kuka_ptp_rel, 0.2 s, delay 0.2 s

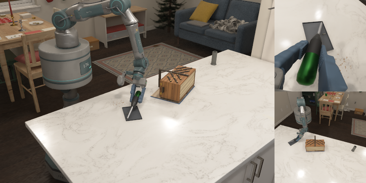R joints -2 68 98 -75 44 -20, 558 -151 806, 2 -68 -74, -100 -3 0, 36. Torso joints 305. Base. Camera 1124 -1556 1674, -31 83 -47, 94 35 -1

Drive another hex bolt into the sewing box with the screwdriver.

PTP_REL {A1 0.04, A2 0.00, A3 0.13, A4 -0.17, A5 -0.04, A6 0.19}
GRIP(0.0)
